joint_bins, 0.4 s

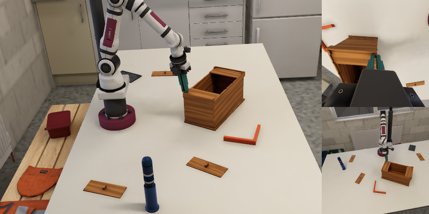R joints 10 9 127 2 45 91, 322 -21 163, 13 12 -98, -84 55 -4, 6. Camera 363 -1603 975, -8 87 -49, 100 5 -8

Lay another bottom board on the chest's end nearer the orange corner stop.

128 128 128 128 127 128 67
